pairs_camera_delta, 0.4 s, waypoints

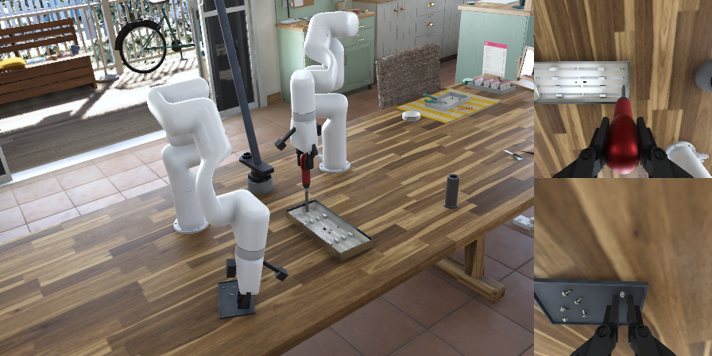R -62 324 1321, -12 90 42, 17 44 -88, 10. L 128 -58 1639, 7 89 44, -49 -36 79, 35. Camera 920, -8 -88 -46

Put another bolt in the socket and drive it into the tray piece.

R: position x=-2 y=+2 z=+0 rotation rx=+0.0 ry=-2.8 rz=-3.1 | L: position x=-2 y=+0 z=+1 rotation rx=+0.0 ry=+0.4 rz=-0.7 grip=-35
